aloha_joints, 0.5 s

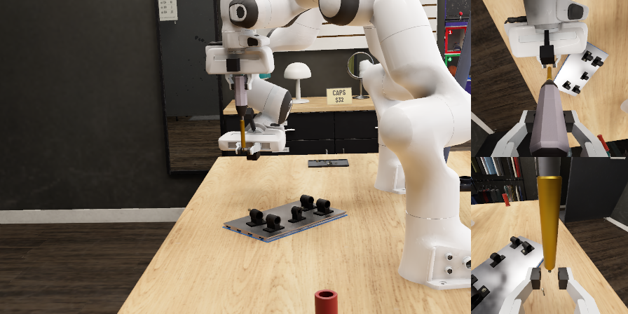R joints 35 17 -31 144 106 80 24, 518 -158 173, 23 95 -19, 97 -24 -1, 21. L joints 51 24 -5 80 3 76 -61, 521 -148 367, 0 -1 -100, -95 30 0, 33. Camera 285 1829 600, 13 -97 -22, -99 -12 -5
[0.897, 0.426, -0.084, 1.392, 0.047, 1.326, -1.071, 0.41, 0.606, 0.299, -0.536, 2.505, 1.856, 1.403, 0.414, 0.26]

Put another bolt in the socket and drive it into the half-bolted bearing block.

[0.896, 0.425, -0.084, 1.390, 0.047, 1.328, -1.071, 0.28, 0.517, 0.276, -0.605, 2.502, 1.708, 1.463, 0.437, 0.26]
